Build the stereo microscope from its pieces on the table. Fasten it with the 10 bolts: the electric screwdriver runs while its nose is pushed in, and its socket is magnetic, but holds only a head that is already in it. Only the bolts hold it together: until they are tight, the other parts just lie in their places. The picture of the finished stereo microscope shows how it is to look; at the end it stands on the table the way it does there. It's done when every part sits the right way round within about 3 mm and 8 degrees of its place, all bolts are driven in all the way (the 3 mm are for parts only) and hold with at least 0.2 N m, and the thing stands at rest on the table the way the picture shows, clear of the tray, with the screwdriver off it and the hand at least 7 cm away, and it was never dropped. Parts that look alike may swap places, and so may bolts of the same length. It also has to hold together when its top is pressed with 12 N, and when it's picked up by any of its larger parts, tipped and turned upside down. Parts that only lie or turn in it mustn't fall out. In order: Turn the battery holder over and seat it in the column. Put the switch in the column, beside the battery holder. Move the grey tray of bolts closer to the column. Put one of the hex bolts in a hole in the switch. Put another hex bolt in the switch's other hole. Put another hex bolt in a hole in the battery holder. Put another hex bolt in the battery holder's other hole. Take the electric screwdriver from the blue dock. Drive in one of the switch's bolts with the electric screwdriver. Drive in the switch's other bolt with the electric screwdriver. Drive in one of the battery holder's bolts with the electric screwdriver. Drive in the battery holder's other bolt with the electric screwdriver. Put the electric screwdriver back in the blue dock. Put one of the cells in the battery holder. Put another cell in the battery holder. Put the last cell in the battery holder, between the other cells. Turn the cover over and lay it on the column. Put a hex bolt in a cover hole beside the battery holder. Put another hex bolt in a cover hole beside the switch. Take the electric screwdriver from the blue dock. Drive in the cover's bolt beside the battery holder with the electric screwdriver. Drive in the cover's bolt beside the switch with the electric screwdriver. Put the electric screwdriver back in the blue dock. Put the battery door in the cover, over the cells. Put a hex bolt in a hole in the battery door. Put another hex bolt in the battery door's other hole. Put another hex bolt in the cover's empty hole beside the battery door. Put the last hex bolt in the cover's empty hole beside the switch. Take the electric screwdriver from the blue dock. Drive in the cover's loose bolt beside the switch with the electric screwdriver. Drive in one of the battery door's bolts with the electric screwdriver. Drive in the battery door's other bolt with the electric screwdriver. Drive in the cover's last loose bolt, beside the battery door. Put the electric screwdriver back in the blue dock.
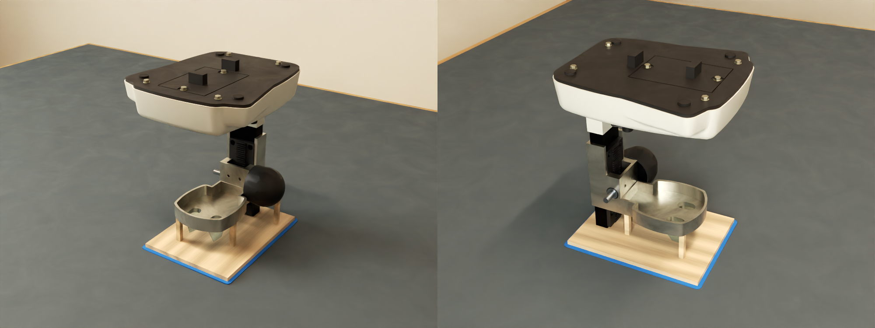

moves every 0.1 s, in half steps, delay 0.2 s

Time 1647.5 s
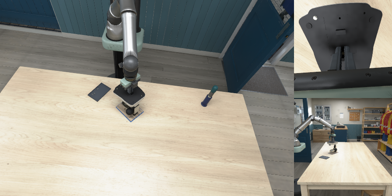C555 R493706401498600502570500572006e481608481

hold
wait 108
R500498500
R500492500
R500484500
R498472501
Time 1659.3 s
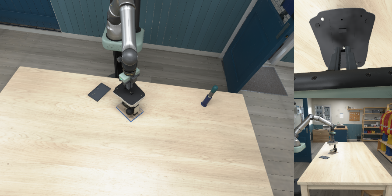C555 R489692403498600501568500574014e478602486

R414488532500492500497
R408508534500492500500
R410526533501492502500
R413538533501492502500
R416548534500492500500
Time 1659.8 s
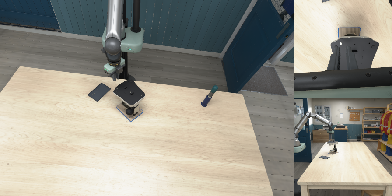C555 R469689410498600501563500578012e469595493

R416554531500492500500e475496496
R420558529500492500500
R424566529500492500500
R426570528498492501500
R430572528498494501500
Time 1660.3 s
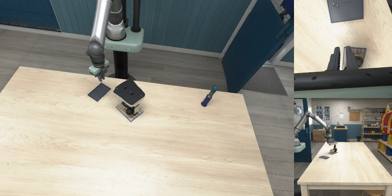C555 R446704419498600501556500583012e461593492

R436576526500494500500
R440582524500492500500
R447586520501492502500
R456586517498492501500
R468586512498492501500
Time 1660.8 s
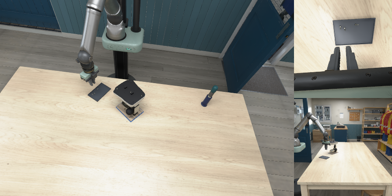C555 R427726426498600501550501586012e451599485

R476582510500494500500
R486564504500496500500
R494542501
R498520501498498501500
hold
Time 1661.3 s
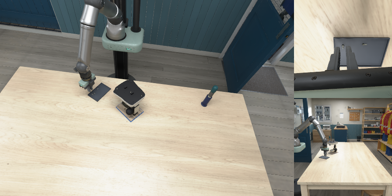C555 R420747429498600500545501589012e441613473

R500500500
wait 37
R500502500
R500508500500502500503e508508493
R502520499500506500500
R502530499500510500495
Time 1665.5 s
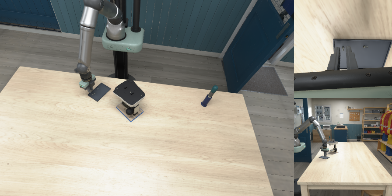C555 R420748429498600500545501589012e441614473

R500530500502508499500
R500526500500506500500
R500520500
R500512500
R500504500
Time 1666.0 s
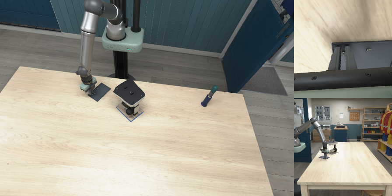C555 R421756429498600500551501586009e441619469

R501504502
hold
R501504502502500499491
hold
hold
hold
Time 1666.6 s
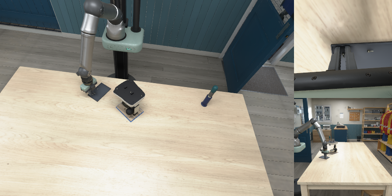C555 R421756429498600501551501586006e440619469

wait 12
R499502498
R499500498
R499496498
R500488500
R505482497
R517484490
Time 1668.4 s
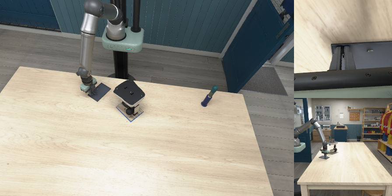C555 R421756429498600501551500586006e441619469

R527490484
R534498480
R533502478
R523508484
R512512493
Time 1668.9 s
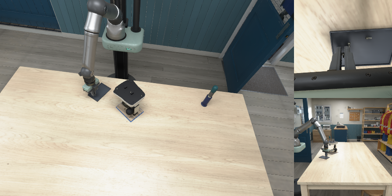C555 R427753425498600501551500586006e445618469

R503514498
R501514497
R499510498
R500504500
hold
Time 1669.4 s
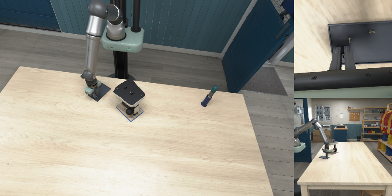C555 R429756423498600501551500586006e447621467

R500502500500500500514
R500502500500500500504
hold
R499502498
hold
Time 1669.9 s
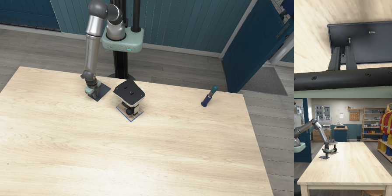C555 R429756423498600501551500586010e447620467

hold
hold
R500500500500500500504
hold
R500500500500500500497
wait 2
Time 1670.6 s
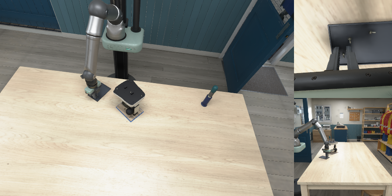C555 R429756423498600501551501586014e447621467

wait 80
R500500500500502500500
R501498502501504502500
R501498502504506502500
R503498501503506501500
R500500500
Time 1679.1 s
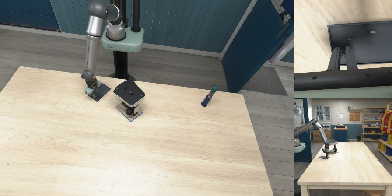C555 R429756423497600501552500585011e448621467

hold
hold
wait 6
R500502500
hold
hold
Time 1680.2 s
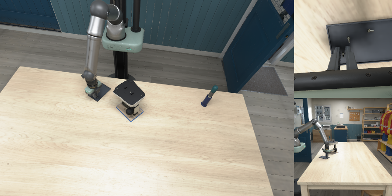C555 R429756423497600502554500584011e448621467

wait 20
R500500500500500500489
hold
hold
hold
hold
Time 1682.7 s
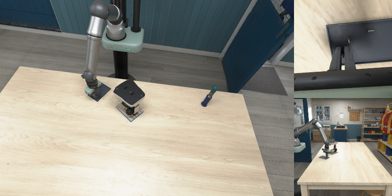C555 R429756423497600502554500584006e448621466

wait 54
R500498500
hold
R500494500
R500486500
R502476499497506499500
R505466497495516496500
R512458497492530491500
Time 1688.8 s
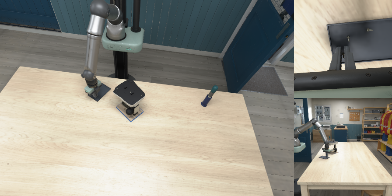C555 R430754423497600502555500584006e449620467

R521450497488548484500
R528446493486560480500
R533448492486564476500
R533448492488564472500
R533446492490562471500
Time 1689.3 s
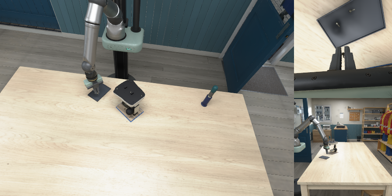C555 R436740422510599488587497549006e445607478

R534446491492562467500e482466541
R534446491495560464500
R534446491496560463500
R534446491498560462500
R536448490500558458500
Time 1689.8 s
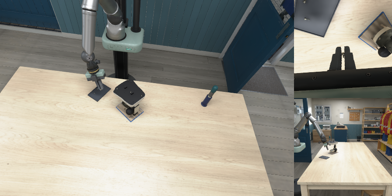C555 R445726420526592472596472499006e440599487

R536446490501554455500
R536446490503552454500
R537446492506552452500
R537446492507550449500
R540446493508548447500
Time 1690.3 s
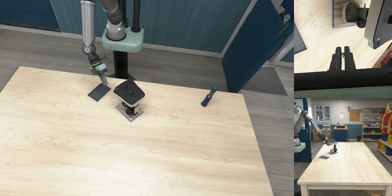C555 R455711418542579455563439452006e436593497

R537446492509546445500
R540448493511542444500
R543450493513538443500
R543454491515534442500
R546460491515532440500
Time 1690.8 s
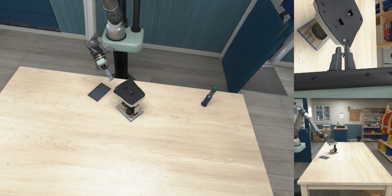C555 R467695416555557439493430429006e437588504

R549468492517532439500
R549486492518528436500
R543512493518524436500
R531530493518522436500
R520540498518518440500
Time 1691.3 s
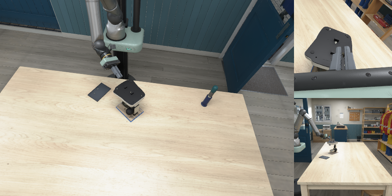C555 R480690413563532429439464429006e435592499

R509542499515512454500
R502536499509506472500
R500526500503502486500
R501518502
R500510500
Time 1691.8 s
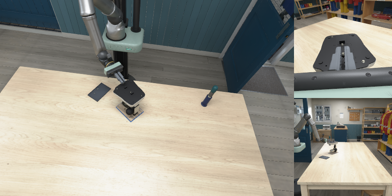C555 R483699413565517426425498434006e426605485

R500504500500500500500
R500500500
hold
hold
hold
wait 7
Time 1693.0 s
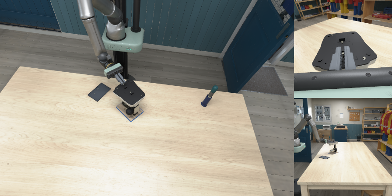C555 R483700413565517426425498434006e425606484

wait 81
R500502500
R499504498
R499506498
R497506499
hold
hold
hold
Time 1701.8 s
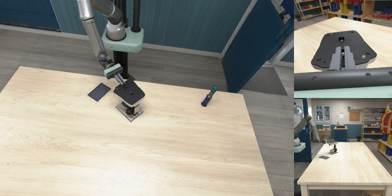C555 R482701413565517426425498434006e425607484

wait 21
R500502500
R500506500
R500510500e494512501
R500512500
R500508500
hold
hold
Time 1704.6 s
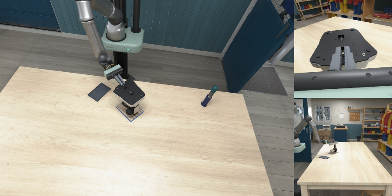C555 R482703413565517426425498434006e424609483

hold
hold
hold
hold
hold
